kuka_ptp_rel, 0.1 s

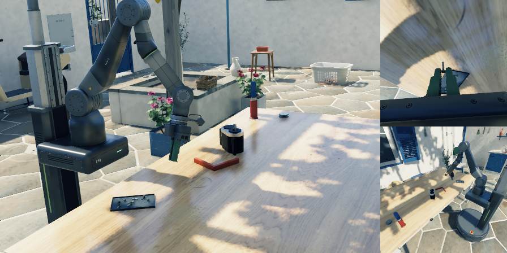R joints -11 44 99 -28 46 -31, 522 -47 871, -2 -35 -94, 89 -43 14, 8. Torso joints 455. Base. Camera 1391 -1274 1441, -52 80 -29, 85 53 -5

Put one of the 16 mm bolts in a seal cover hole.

PTP_REL {A1 -3.47, A2 0.45, A3 -1.11, A4 -1.14, A5 3.14, A6 1.07}
GRIP(0.4)
